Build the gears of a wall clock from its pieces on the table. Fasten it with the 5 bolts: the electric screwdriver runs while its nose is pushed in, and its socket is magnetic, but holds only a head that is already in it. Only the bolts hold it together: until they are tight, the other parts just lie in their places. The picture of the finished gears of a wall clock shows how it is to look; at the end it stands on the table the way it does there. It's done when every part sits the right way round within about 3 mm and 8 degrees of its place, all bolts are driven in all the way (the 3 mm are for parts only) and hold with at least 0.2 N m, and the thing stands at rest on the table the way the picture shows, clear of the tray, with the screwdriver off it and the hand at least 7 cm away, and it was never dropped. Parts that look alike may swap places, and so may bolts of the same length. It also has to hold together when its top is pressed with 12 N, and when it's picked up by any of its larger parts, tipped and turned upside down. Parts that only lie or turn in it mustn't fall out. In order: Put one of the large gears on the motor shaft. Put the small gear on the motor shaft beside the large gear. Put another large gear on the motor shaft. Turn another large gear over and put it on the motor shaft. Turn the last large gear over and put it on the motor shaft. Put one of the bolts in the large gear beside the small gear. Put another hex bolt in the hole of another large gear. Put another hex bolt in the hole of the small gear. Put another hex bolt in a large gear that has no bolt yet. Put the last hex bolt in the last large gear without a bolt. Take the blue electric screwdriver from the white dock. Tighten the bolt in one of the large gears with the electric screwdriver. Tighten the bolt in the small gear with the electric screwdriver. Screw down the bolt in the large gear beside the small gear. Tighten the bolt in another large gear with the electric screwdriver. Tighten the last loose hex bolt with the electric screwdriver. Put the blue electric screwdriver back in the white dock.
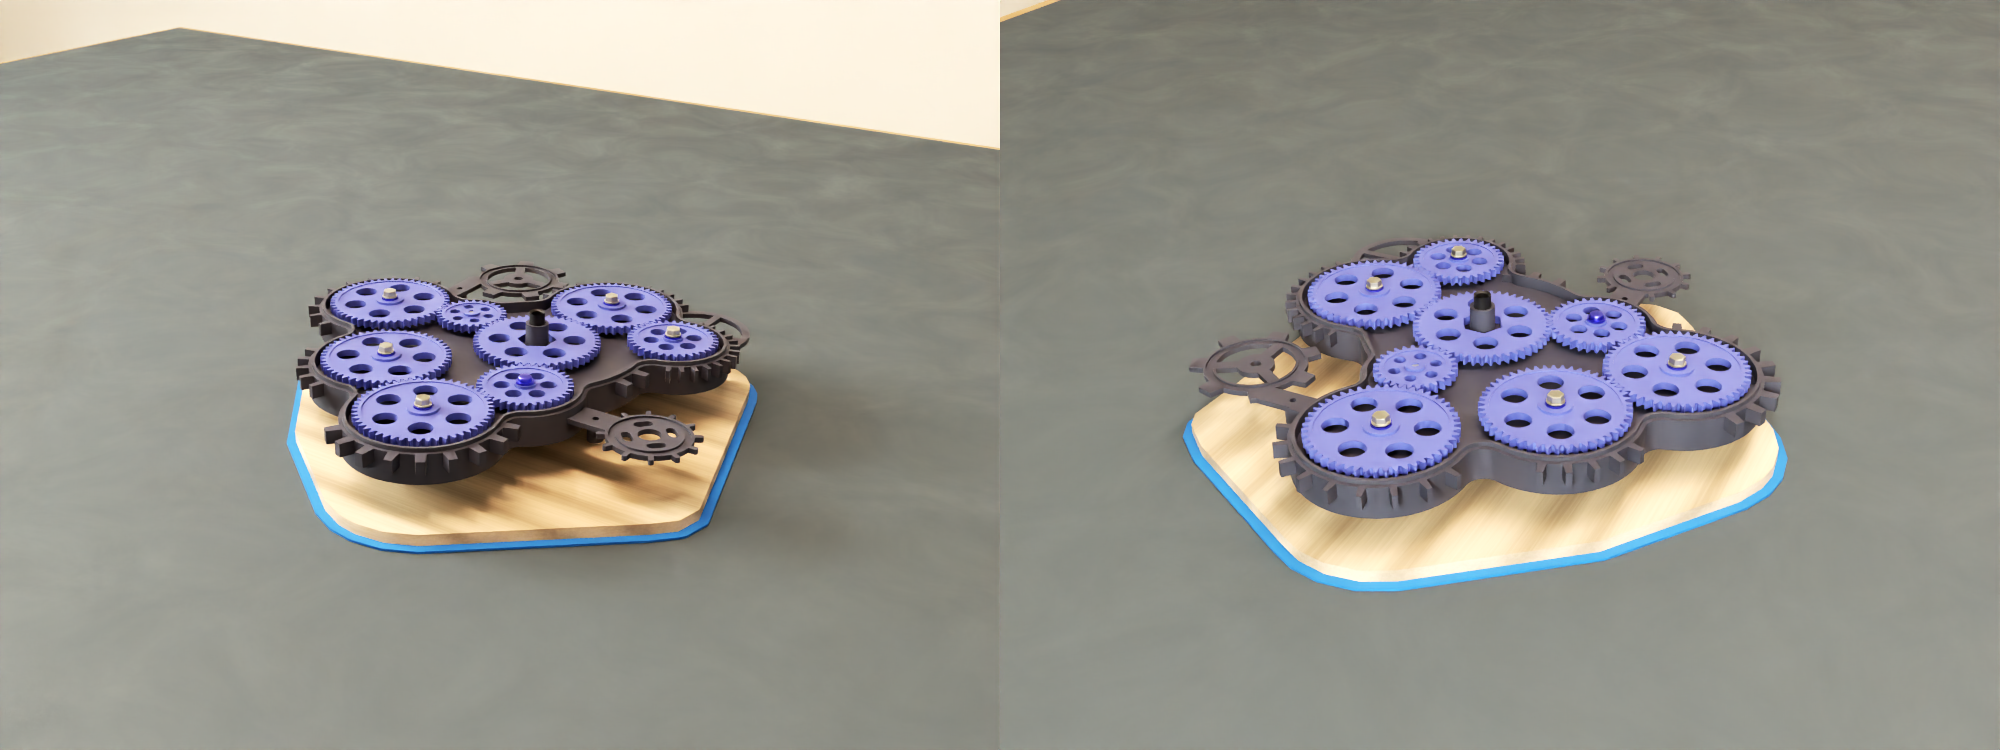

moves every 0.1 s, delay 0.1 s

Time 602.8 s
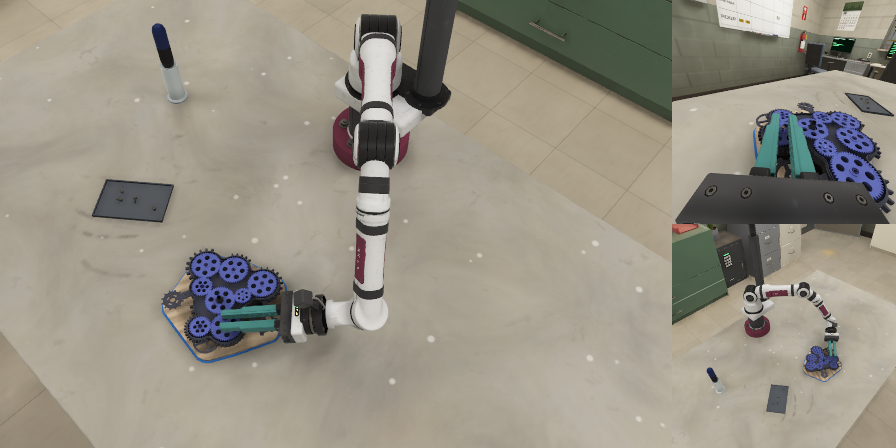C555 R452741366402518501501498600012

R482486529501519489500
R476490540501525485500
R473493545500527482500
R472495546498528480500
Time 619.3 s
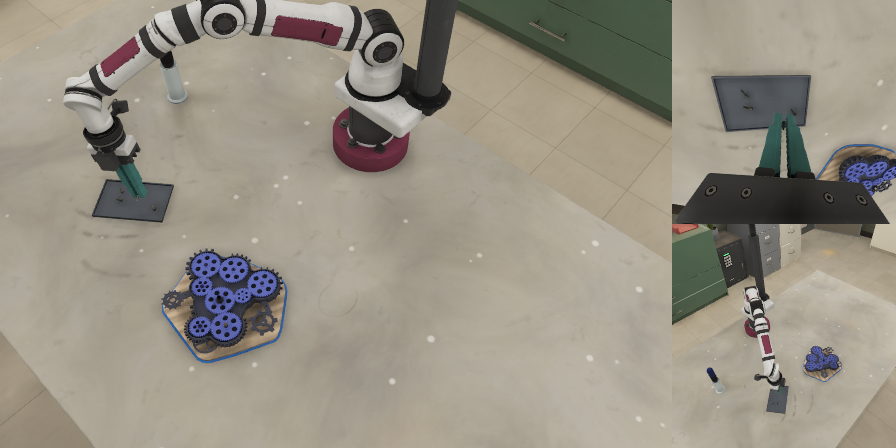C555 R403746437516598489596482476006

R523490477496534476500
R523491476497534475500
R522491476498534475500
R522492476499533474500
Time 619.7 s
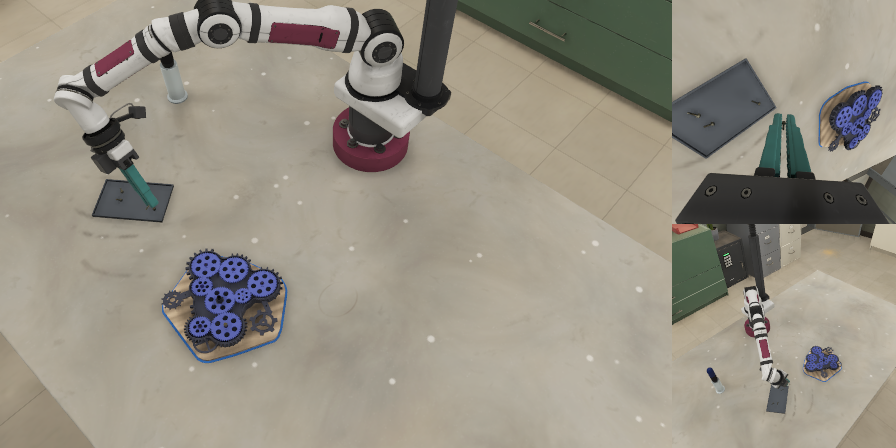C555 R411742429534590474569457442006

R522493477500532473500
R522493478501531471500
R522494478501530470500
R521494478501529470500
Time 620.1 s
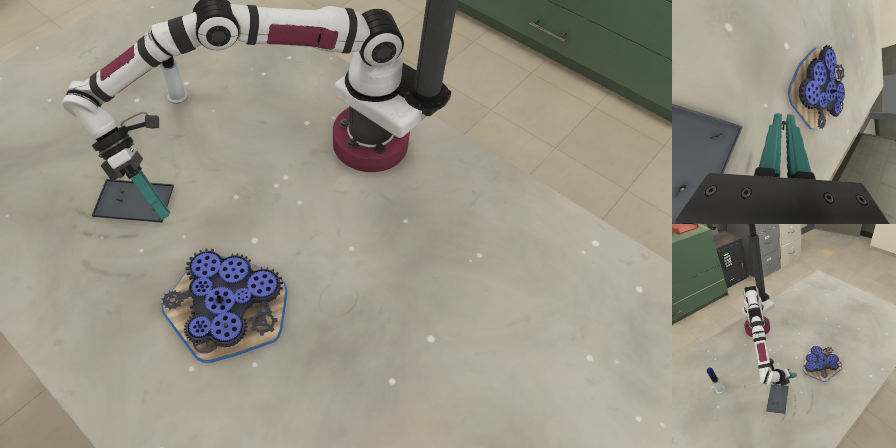C555 R421739418549572451510440421006

R520495477501528469500
R519495477502527468500
R519497477502526467500
R519498478502525467500
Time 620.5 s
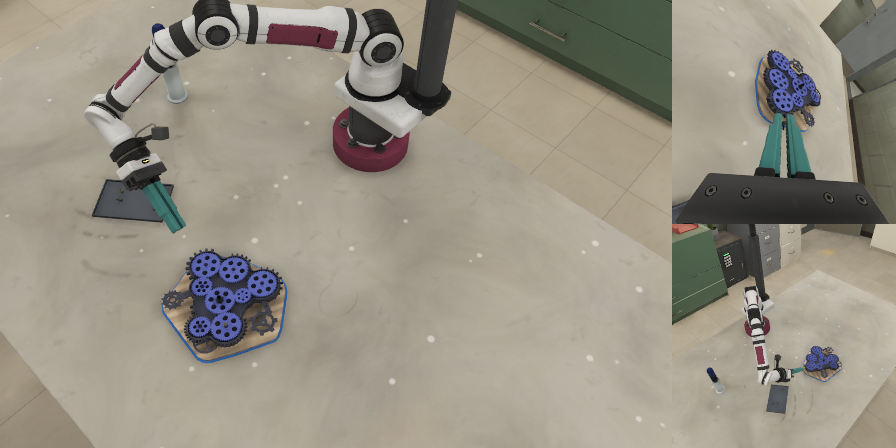C555 R429737409553551432454450427006

R518499478501524466500
R516500479501523467500
R514503482501520470500
R512506485500515475500
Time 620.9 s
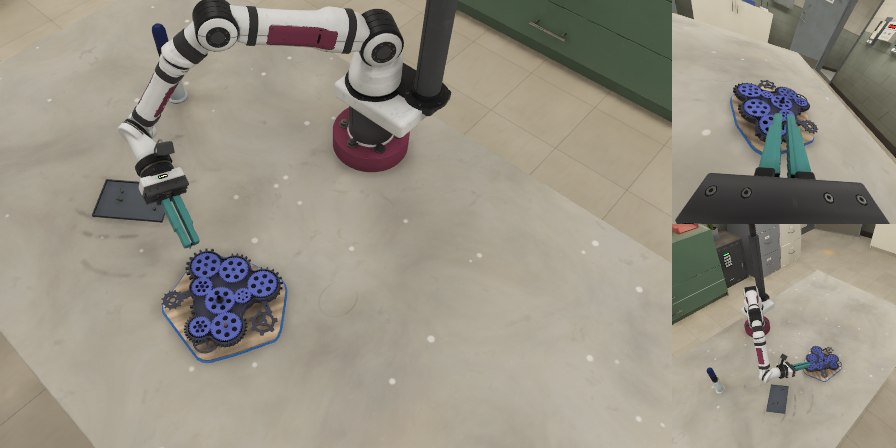C555 R436736400546529416416482449006

R509510490500510483500
R505513495500505491500
R502509499500502497500
hold
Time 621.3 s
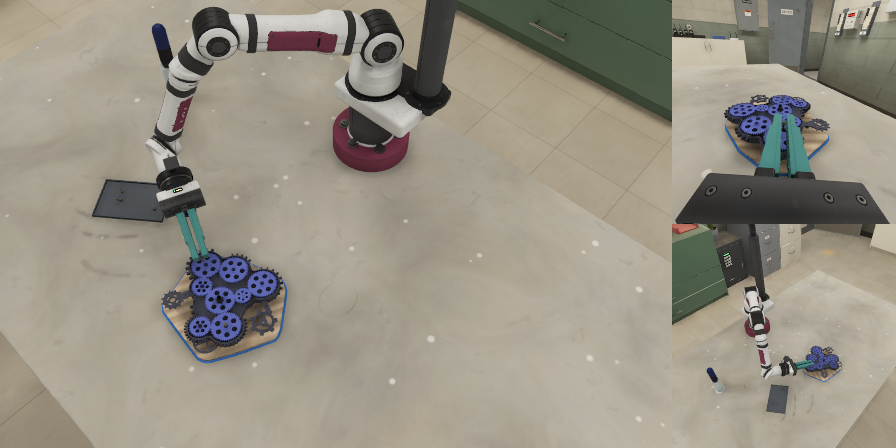C555 R440740396538518409408506462006

hold
hold
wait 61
R501500500
R502501501499500501500
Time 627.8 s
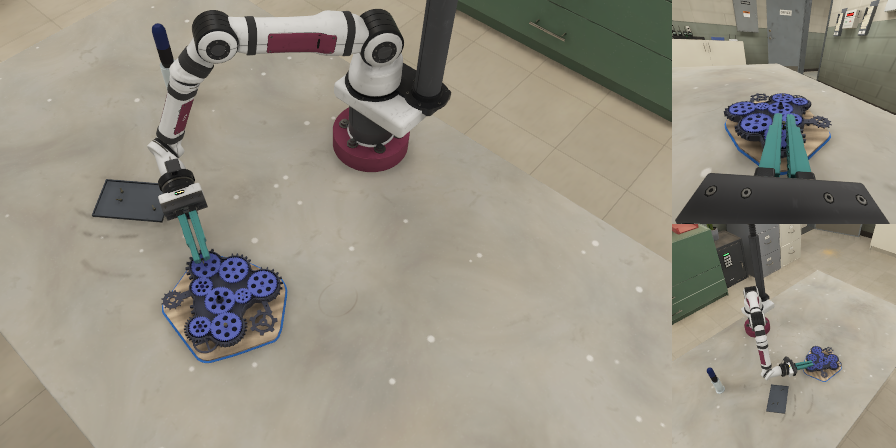C555 R440741396538518409407506463006

R502502501
R501503500499500501500
R500503500
R500503500
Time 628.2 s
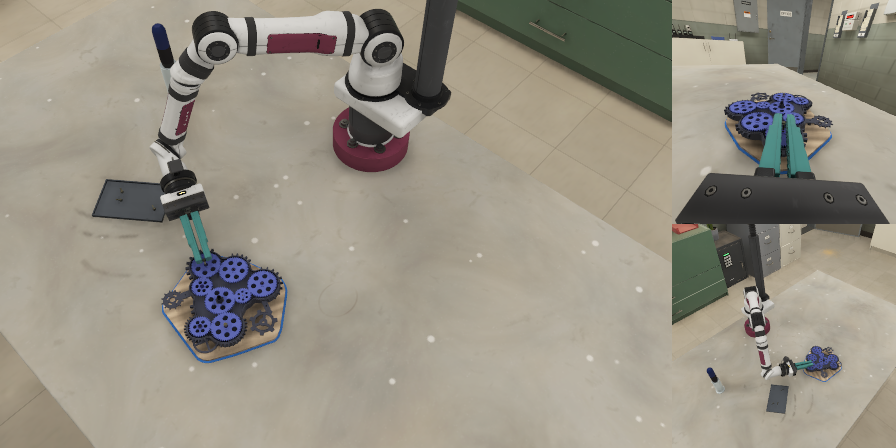C555 R441742396537517409407504463006

R500503500
R500503500
hold
hold
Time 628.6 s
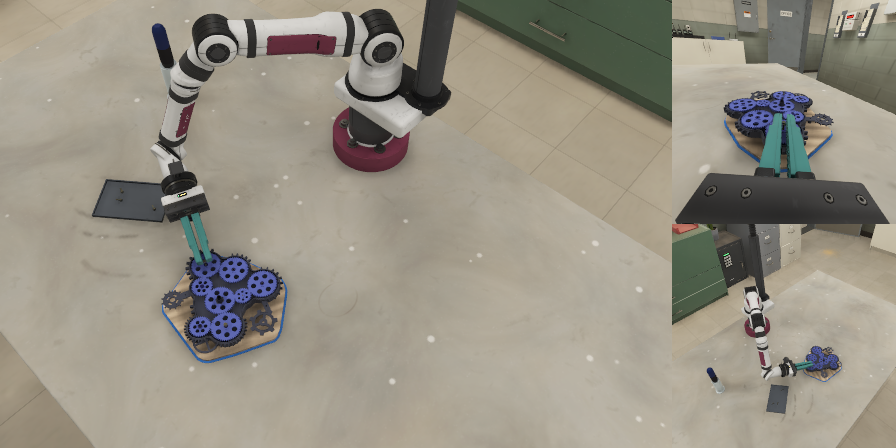C555 R441743396537517409407504463006

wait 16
R500501500500500498500
R500502500500500496500
R500503500
R500503500500501499500
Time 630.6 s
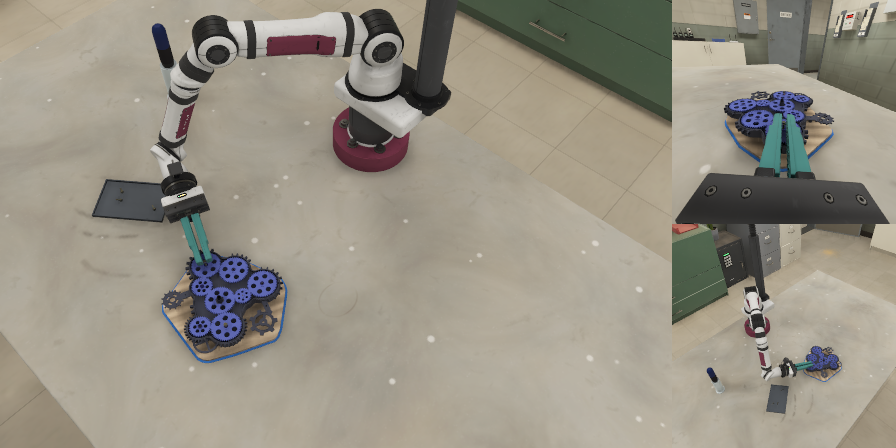C555 R441743396538516409407507463006

R500502500
R500502500
hold
hold
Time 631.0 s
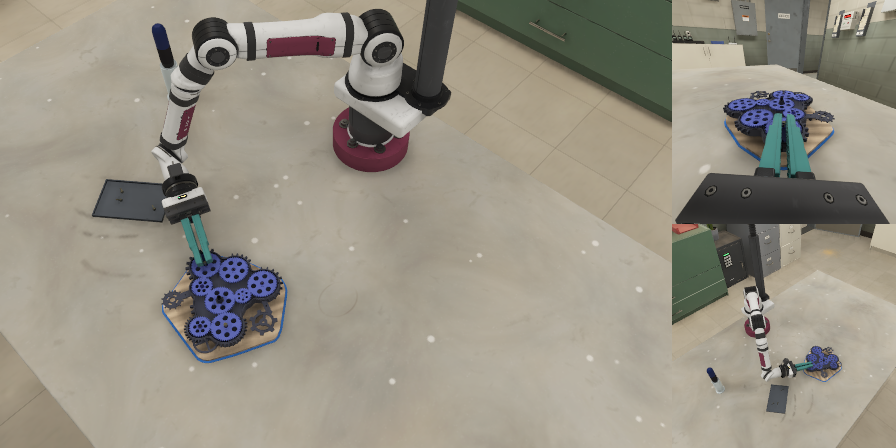C555 R441744396537516409407508463006

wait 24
R500500499500500500514
R500500499500500500506
hold
hold
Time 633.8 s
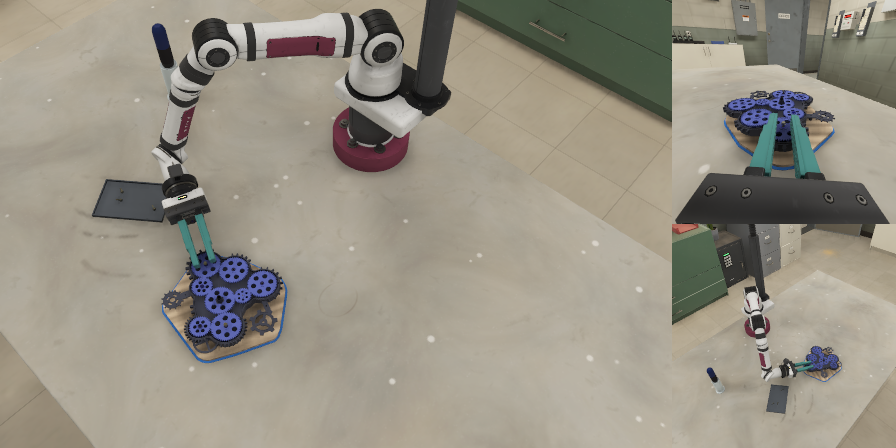C555 R441744396537516409407508463020

hold
hold
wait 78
R500497501
R500490501
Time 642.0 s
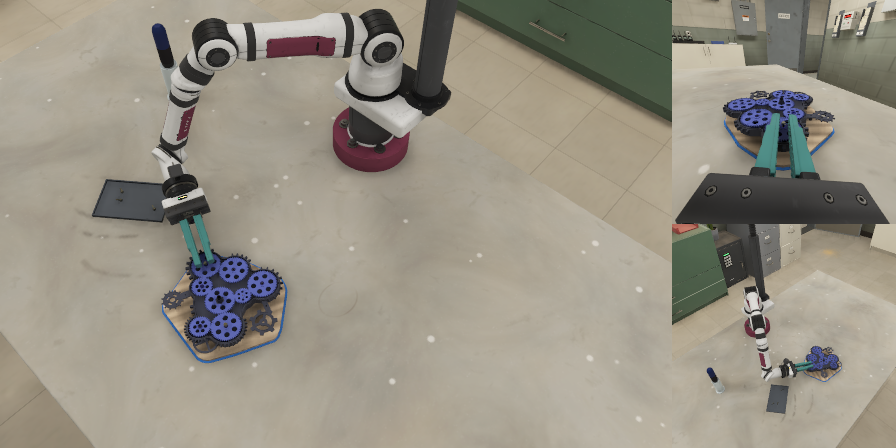C555 R441744396537516409407508463012

R498485503501497501500
R493484507504493504500
R485487514508488509500
R477493523512483515500
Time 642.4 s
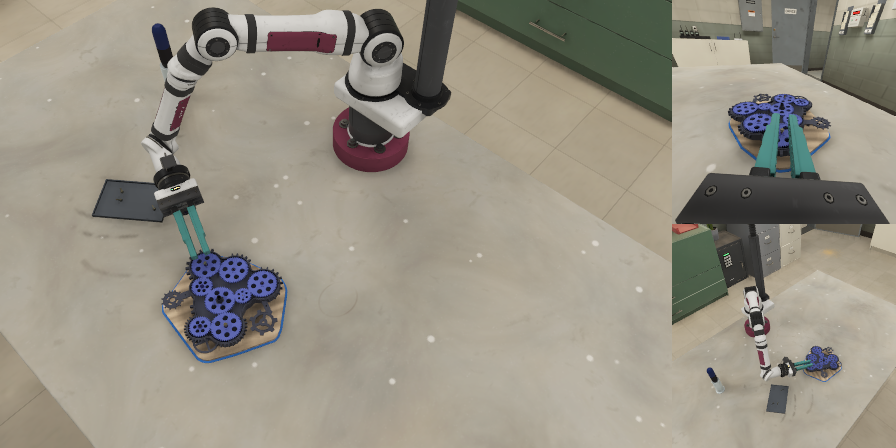C555 R439739398542521412409505458012

R470500529515479519500
R465504533518478522500
R463507535520479524500
R463509535520481525500
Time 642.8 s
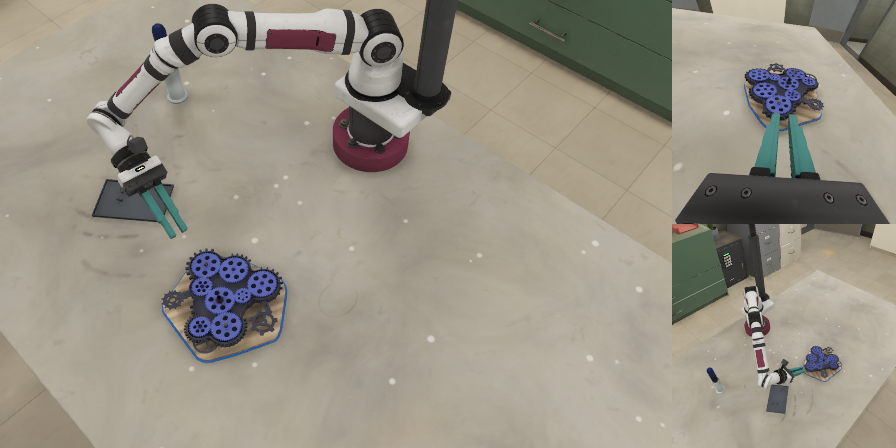C555 R426738410555552434425495434012

R462512535520482526500
R460514535520483528500
R458516534520484529503
R458517534520485529500
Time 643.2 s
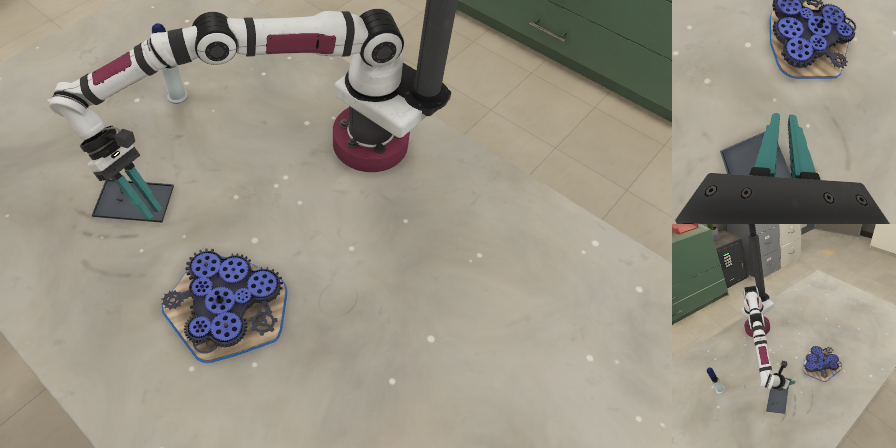C555 R410743425542584466447492416012

R460518532518487528500
R464516529516489526496
R471513522513491521500
R479509514509494515500
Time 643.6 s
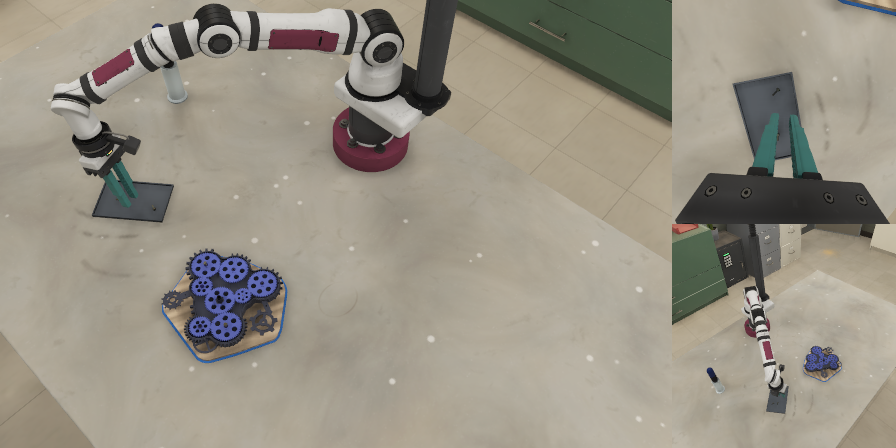C555 R395749438511599493464498407015

R487505508505496510507
R495503503
hold
hold
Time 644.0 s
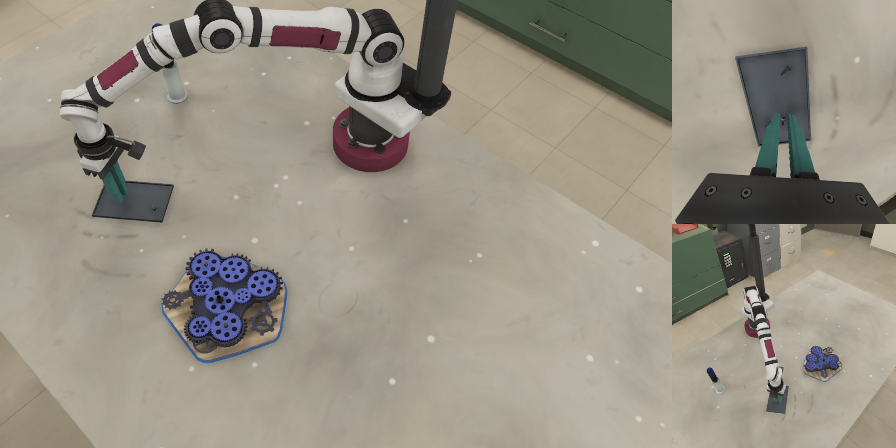C555 R391751440500600500469500405011

hold
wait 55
R500501501
R500505501501501500500
R500508501
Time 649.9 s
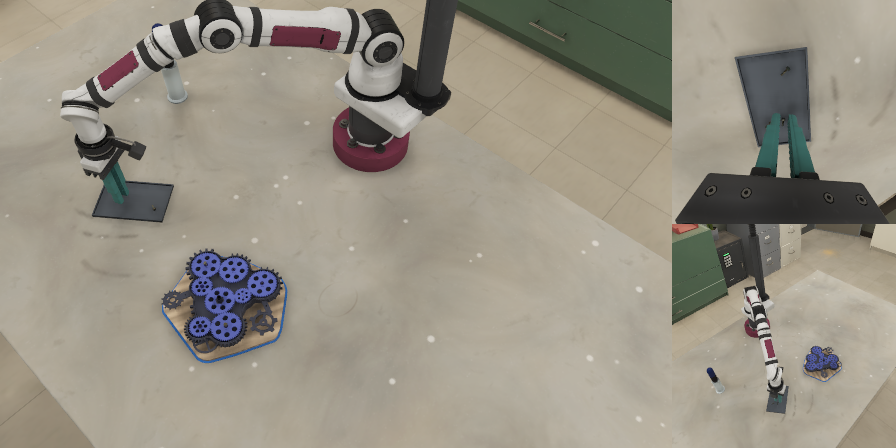C555 R391752441500600500469500405011

R499508500500501500500
R499506501
R500505501
R500505500500500500489
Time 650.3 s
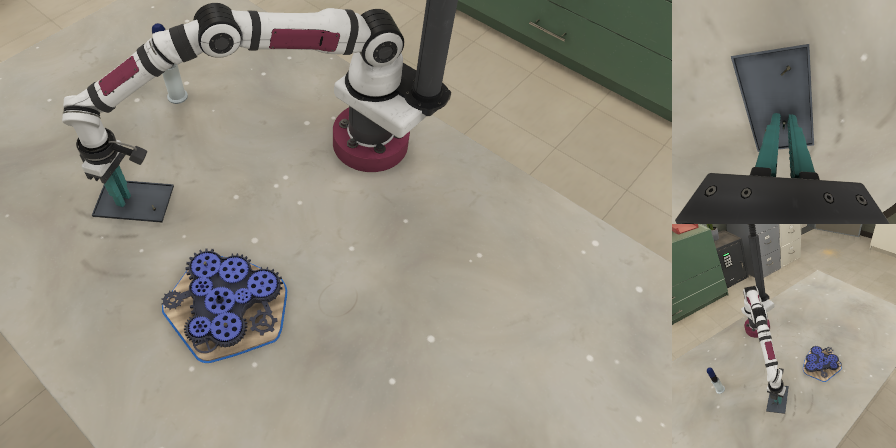C555 R391755441500600500468500405011

hold
hold
hold
hold
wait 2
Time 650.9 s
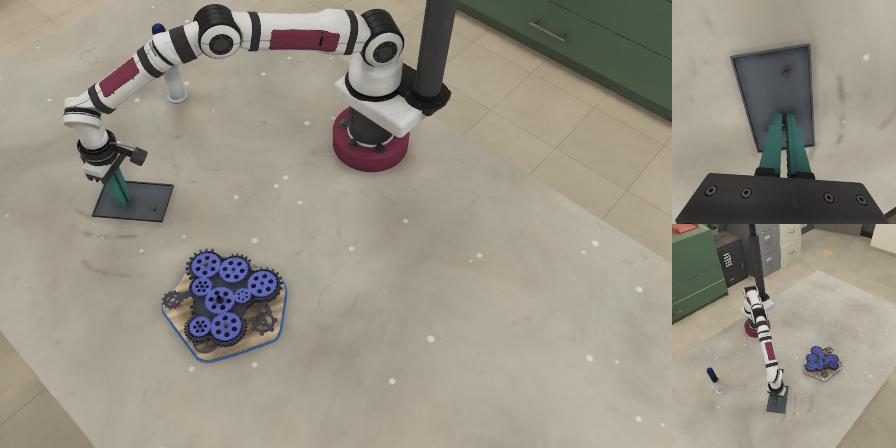C555 R391755441500600500468500405005

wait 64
R500499500
R501491499
R504483494498501498500
R512477483495504493500
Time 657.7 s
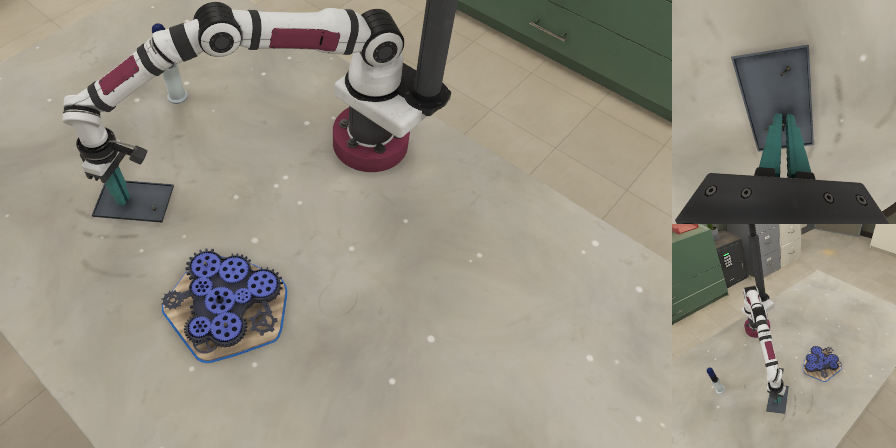C555 R391753440500600500467500405005

R521476471491507488500
R528477460487510484500
R533479453484511480500
R536482448483512478500
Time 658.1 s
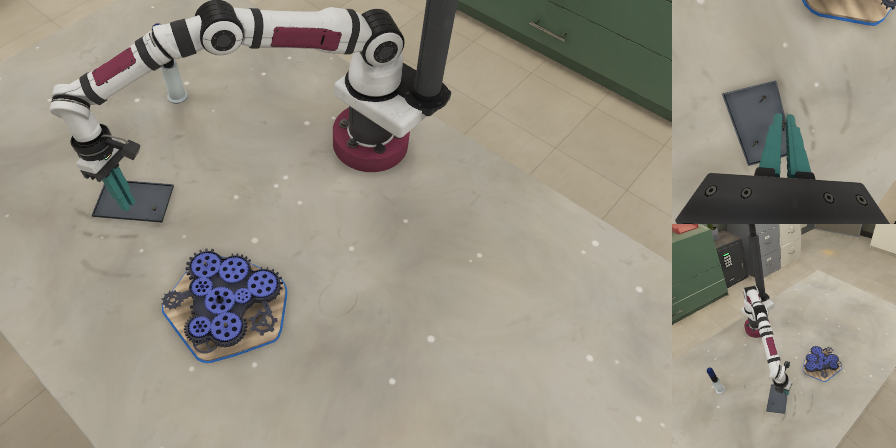C555 R400744428516598486457494410005

R538484446482512477500
R538485446482511477500
R537487446482511476500
R536490447483511476500
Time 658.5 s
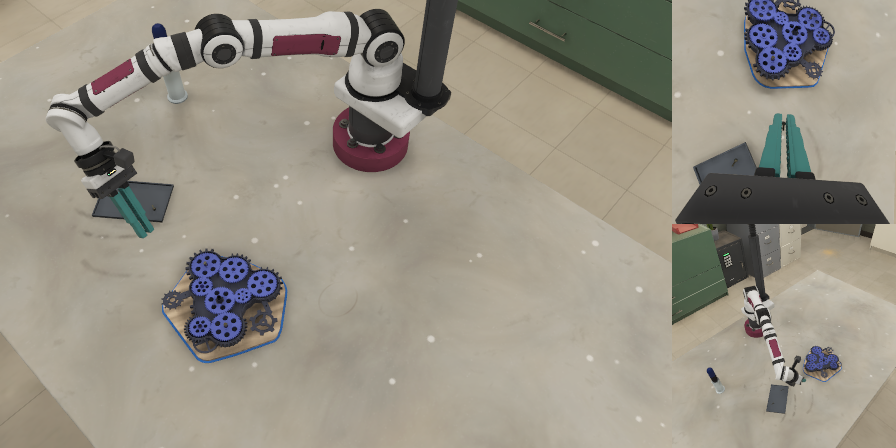C555 R415737406540582460441490420005

R536492448483511475500
R535494450483510475500
R534497450483510475500
R534501450483510476500
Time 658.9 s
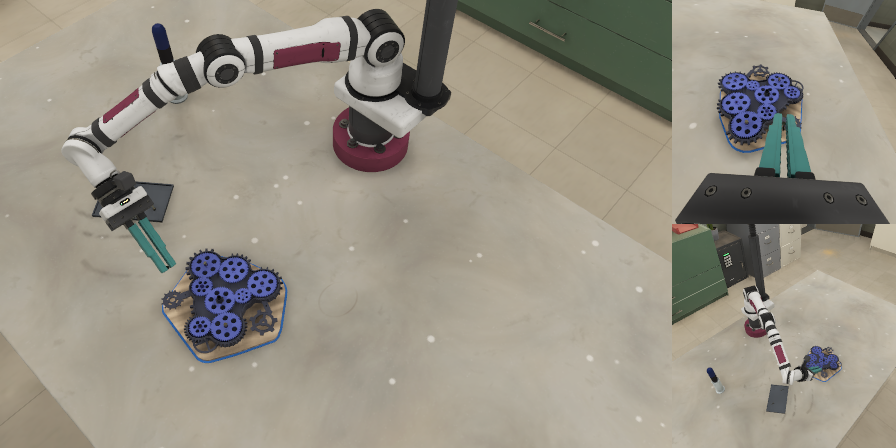C555 R429735385556554437428496431005

R531504454484509478500
R525508462487508481500
R519510472490506486500
R511513484494504492500
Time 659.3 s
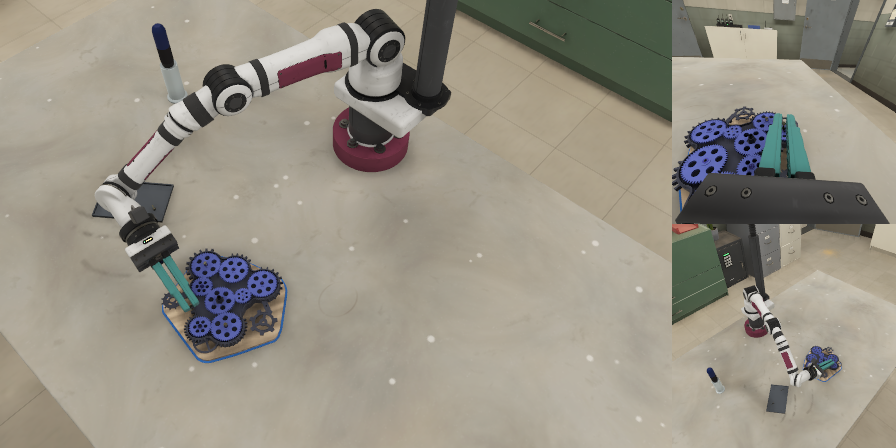C555 R441737368560523423420505440005

R505513493
R501508498
R501503499500500499500
hold
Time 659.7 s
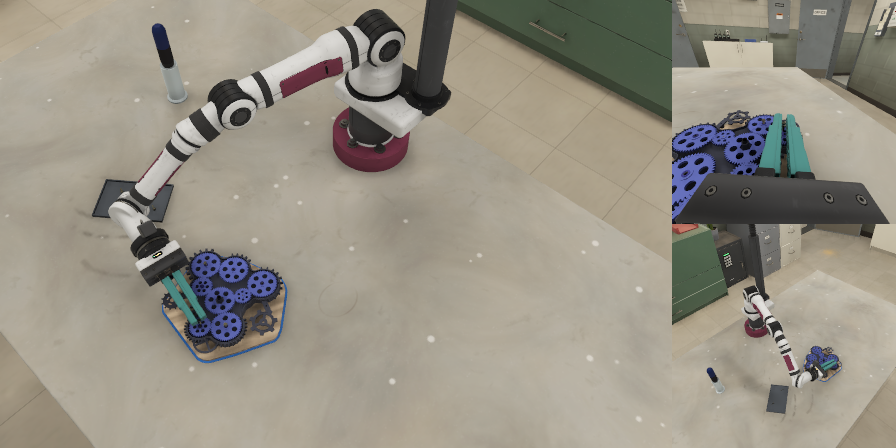C555 R443740365559518421419506441005

R500500500500500500500
hold
hold
hold
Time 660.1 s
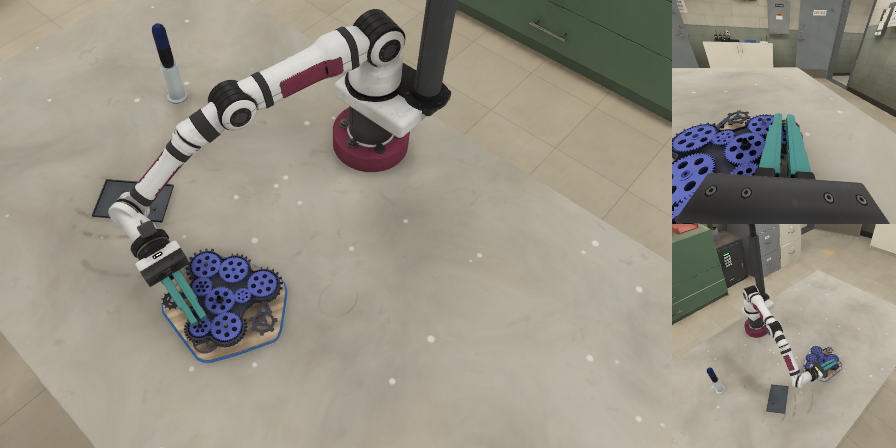C555 R443741365559517421419507441005

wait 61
R499500500500500501500
R499501500500500502500
R499502500
R499502499
R499502499
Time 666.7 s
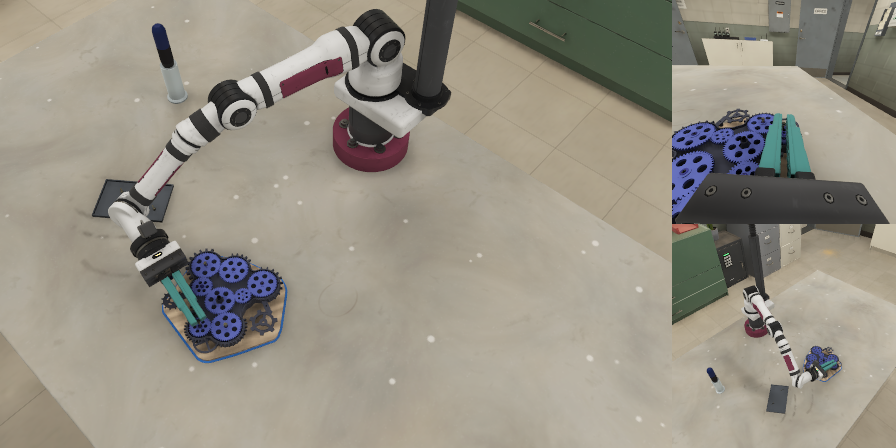C555 R443741365559518421419505441005

R500502500
R500503500
R499503500
hold
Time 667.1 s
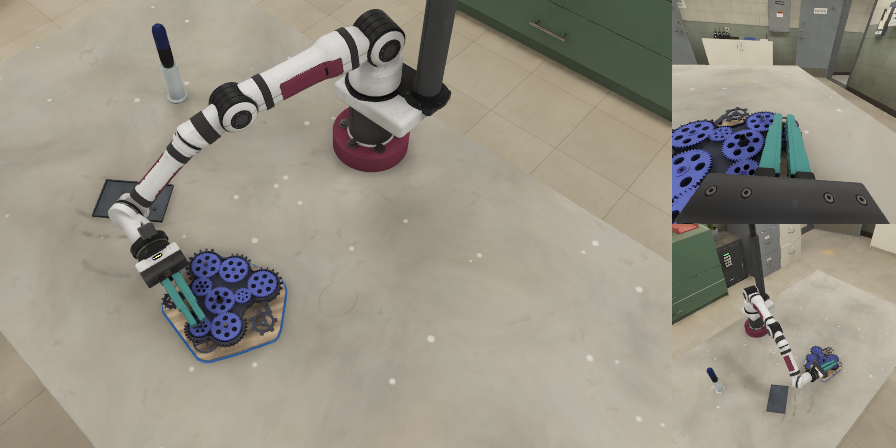C555 R442742365559518421419505441005

hold
hold
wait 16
R501501500501500501500
R501502499503500501500
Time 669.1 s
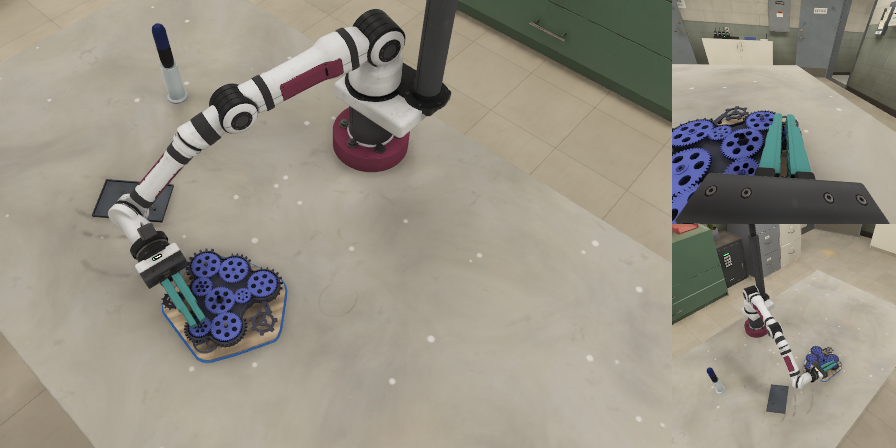C555 R442742365559519421419505441005

R500503499504500501500
hold
R500502500
R500503500
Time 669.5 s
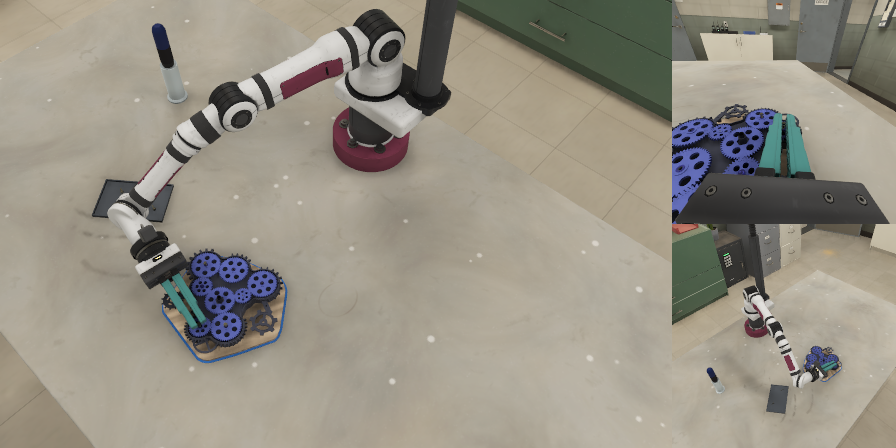C555 R442743364558522422419507441005

hold
hold
hold
hold
R500500500
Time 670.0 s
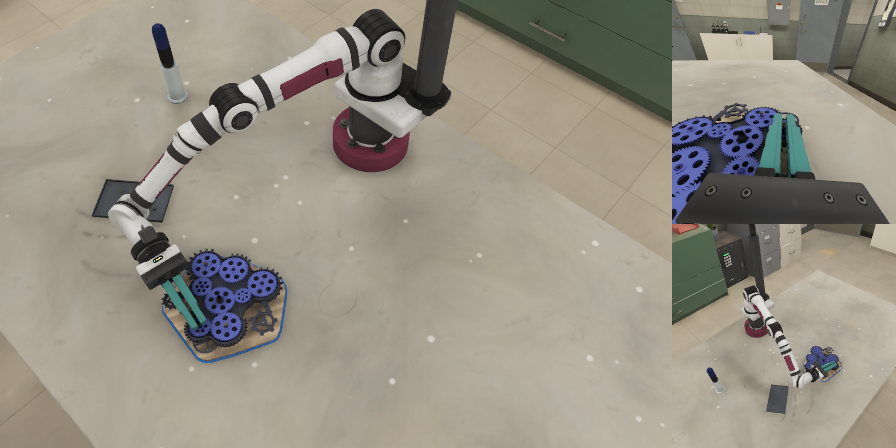C555 R442744364558522422419507441005

hold
hold
hold
hold
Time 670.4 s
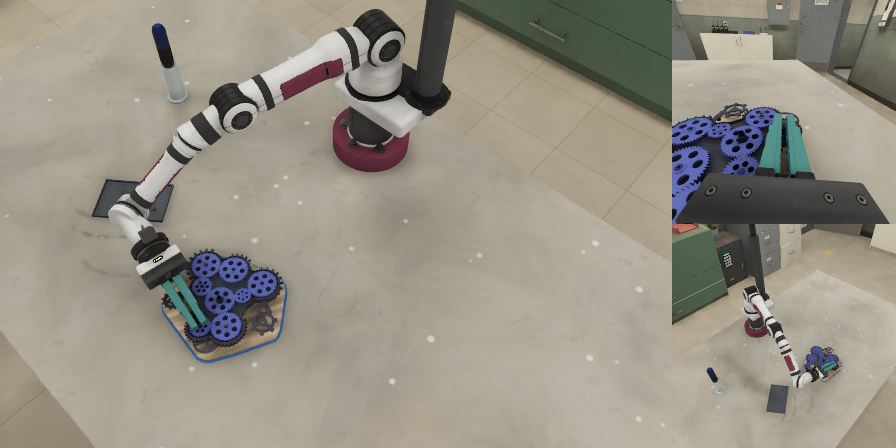C555 R442744364558522422419507442005

hold
hold
hold
hold
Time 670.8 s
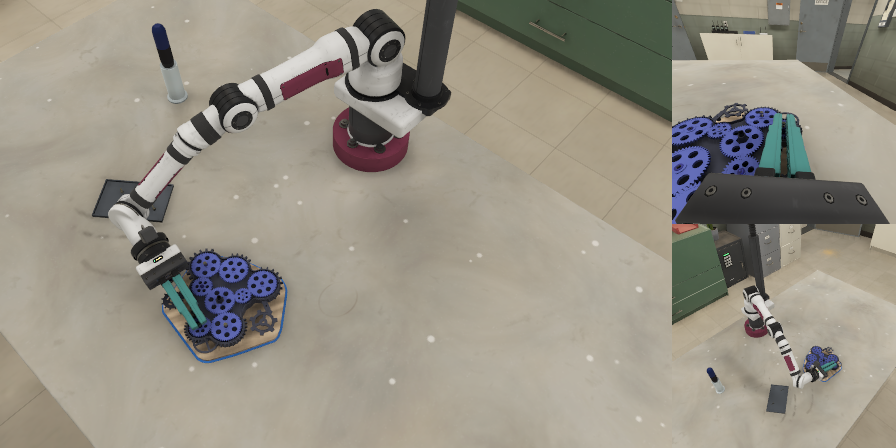C555 R442744364558522422419507442005

hold
hold
hold
hold
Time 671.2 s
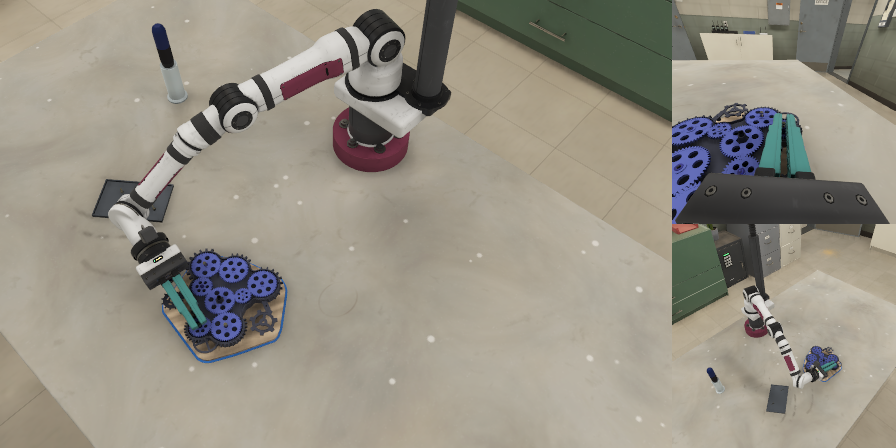C555 R442744364558522422419507442005

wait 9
R500500500500500500514
R500500500500500500506
hold
hold
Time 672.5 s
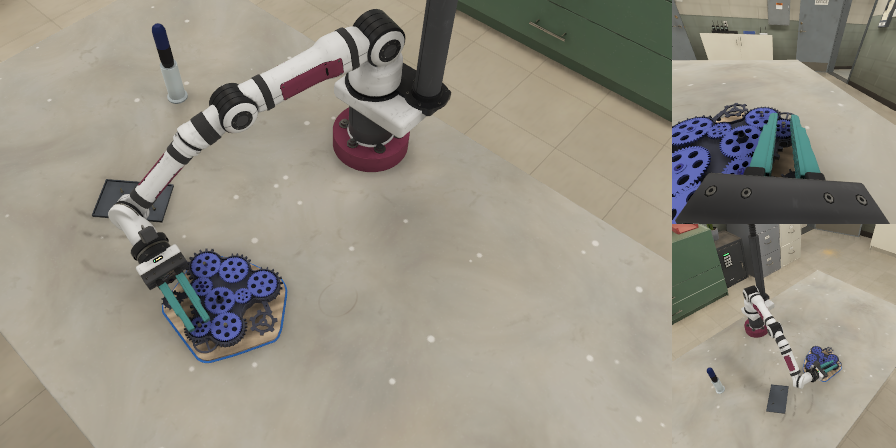C555 R442744364558522422419507442012

hold
hold
hold
hold
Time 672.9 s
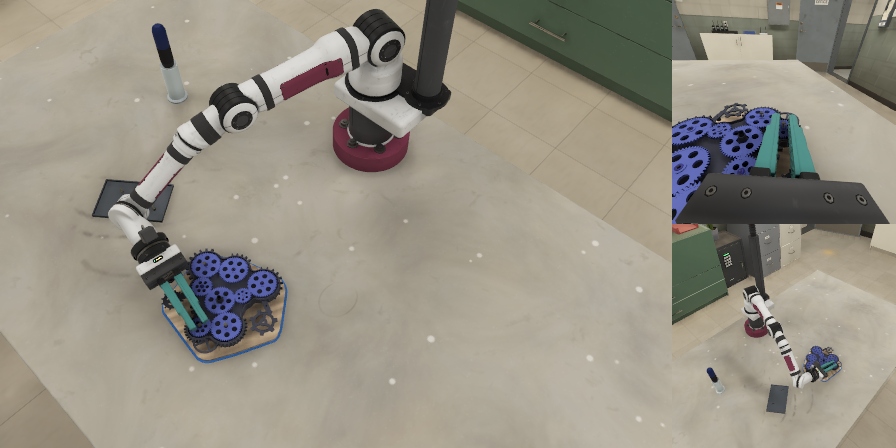C555 R442744364558522422419507442011

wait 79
R500499500
R500492500
R499486501
R495483507503500502500
